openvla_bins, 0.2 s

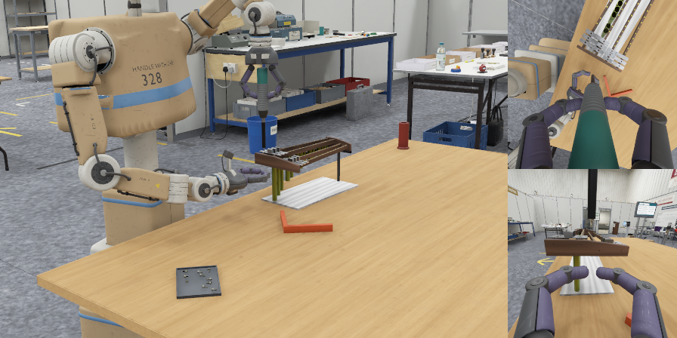R 27 8 1888, 76 -20 62, 65 19 -73, 9, tips 0 -13 130, 0 13 130. L 24 -196 1839, 2 96 27, 97 4 -22, 24, tips 0 21 130, 0 -19 130. Base. Camera 640, -3 -96 -27

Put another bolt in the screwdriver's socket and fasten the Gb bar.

129 127 128 127 129 129 19 128 128 128 128 128 128 129 127 130 127 122 126 18 128 128 128 128 128 128 128 128 128
